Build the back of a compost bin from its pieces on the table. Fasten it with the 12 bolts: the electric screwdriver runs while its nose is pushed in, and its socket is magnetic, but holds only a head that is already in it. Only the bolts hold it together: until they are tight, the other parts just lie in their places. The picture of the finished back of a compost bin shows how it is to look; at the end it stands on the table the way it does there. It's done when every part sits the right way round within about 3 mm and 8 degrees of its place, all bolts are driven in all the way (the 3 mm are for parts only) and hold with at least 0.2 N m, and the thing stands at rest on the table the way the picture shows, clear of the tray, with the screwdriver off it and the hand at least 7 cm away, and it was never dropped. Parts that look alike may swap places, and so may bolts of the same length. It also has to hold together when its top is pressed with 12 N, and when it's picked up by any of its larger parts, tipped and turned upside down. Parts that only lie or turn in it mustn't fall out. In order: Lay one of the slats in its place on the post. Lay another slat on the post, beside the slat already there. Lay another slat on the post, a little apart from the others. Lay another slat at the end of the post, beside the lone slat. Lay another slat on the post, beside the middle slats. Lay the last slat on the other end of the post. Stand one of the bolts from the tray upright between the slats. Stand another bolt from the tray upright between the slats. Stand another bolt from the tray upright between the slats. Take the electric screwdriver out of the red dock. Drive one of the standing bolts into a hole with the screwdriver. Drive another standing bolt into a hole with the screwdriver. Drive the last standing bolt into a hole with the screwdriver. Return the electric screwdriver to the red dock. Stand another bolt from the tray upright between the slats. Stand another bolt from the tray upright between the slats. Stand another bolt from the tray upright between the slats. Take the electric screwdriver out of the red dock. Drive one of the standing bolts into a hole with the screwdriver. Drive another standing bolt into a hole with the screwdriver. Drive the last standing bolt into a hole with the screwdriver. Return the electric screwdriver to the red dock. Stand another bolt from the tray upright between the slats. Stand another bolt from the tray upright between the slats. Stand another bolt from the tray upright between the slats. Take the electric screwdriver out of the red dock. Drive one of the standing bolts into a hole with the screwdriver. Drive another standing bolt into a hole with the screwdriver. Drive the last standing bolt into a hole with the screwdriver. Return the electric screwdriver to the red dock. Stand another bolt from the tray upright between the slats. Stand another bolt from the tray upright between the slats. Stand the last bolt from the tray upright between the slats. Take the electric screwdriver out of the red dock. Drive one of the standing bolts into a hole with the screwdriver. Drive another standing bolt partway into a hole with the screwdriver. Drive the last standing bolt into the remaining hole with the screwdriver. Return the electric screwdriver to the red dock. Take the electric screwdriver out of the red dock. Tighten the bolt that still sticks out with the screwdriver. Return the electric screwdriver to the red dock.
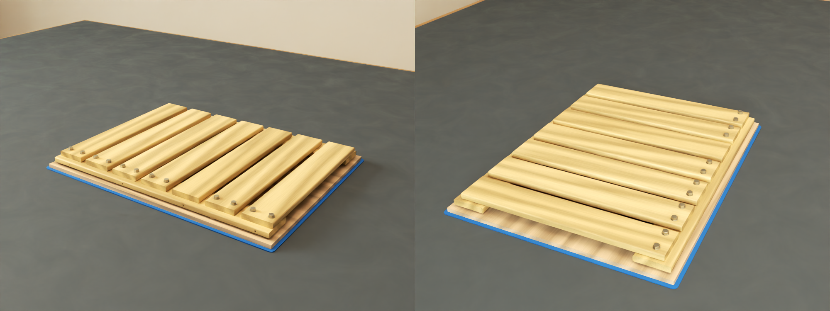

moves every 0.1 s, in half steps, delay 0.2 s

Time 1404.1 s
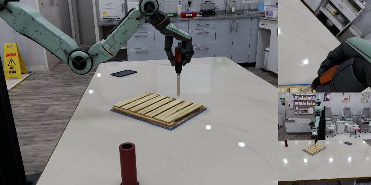C519 R535562537500600500596500528019t517536648i530573649m506576650r486552567e439556531

R500496500
hold
hold
hold
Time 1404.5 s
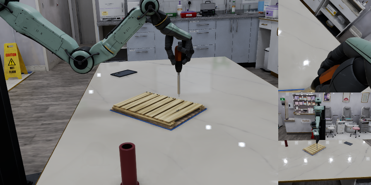C519 R535562539500600500596500527019t518536648i530573649m506576649r486552567e439556532

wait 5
Rt505538484
hold
hold
hold
hold
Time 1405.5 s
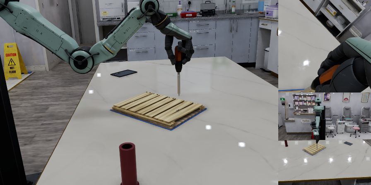C519 R535562539500600500596500527019t518536648i530573649m506576649r486552567e439556532

hold
hold
hold
hold
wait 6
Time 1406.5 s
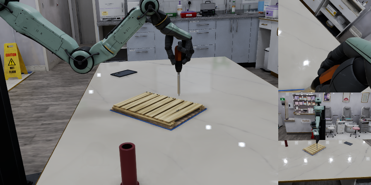C519 R535562539500600500596500527019t518536648i530573649m506576649r486552567e439556532

hold
hold
hold
hold
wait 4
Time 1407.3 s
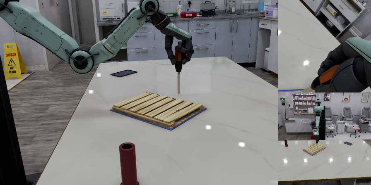C519 R535562539500600500596500527019t518536648i530573649m506576649r486552567e439556532

R498498501
R494502502
R490506503
R491508504
R495508504
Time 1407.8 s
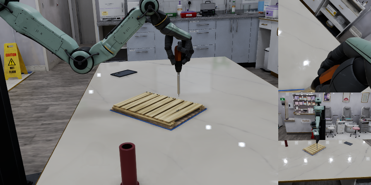C519 R534563540500600500596500527019t518536648i530573649m506576649r486552567e438557532

R498506501
R498504501
R499502498
R499500498
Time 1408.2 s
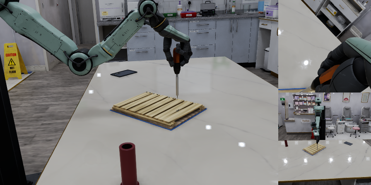C519 R534565540500600500596500527019t518536648i530573649m506576649r486552567e437558532

hold
R500498500
hold
R500498500
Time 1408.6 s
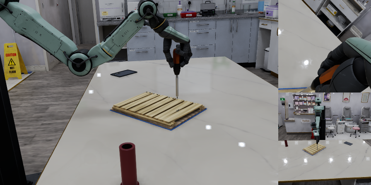C519 R534565540500600500596500527019t518536648i530573649m506576649r486552567e437559532

Rm501480491
hold
hold
hold
Rm499480491
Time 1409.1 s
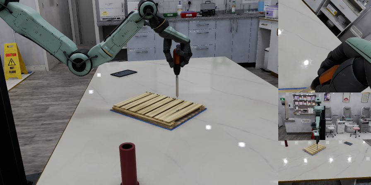C519 R534566540500600500596500528020t518536648i530573649m508576650r486552567e437559532

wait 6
Rt506538484
hold
hold
hold
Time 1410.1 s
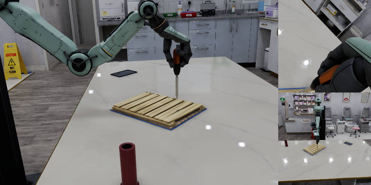C519 R534566540500600500596500527020t518536648i530573649m508576650r486552567e437559532

hold
hold
hold
hold
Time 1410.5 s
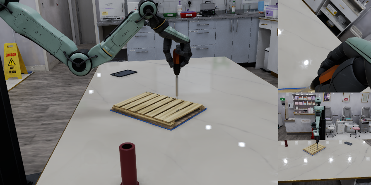C519 R534566540500600500596500527020t519536648i530573649m508576650r486552567e437559532

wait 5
R500498500
R502498499
R500496497t504538484
R500496497
hold
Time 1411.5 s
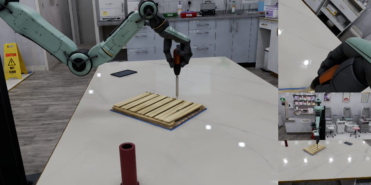C519 R534565540500600500596500528020t519536648i530573649m508576650r486552567e437558532

hold
hold
hold
hold
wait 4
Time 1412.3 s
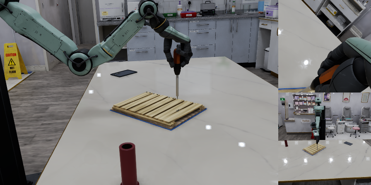C519 R534565540500600500596500527020t519536648i530573649m508576650r486552567e437558532

Rt505538484
Rm500480490
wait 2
Rm498481491
hold
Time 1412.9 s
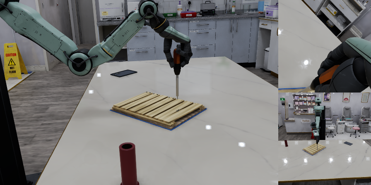C519 R534565540500600500596500527020t519536649i530573649m509576650r486552567e437558532

hold
Rm499480491
hold
hold
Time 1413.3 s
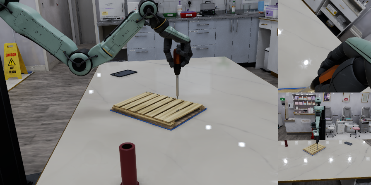C519 R534565540500600500596500527020t520536649i530573649m507576650r486552567e437558532

hold
hold
Rt503539484
hold
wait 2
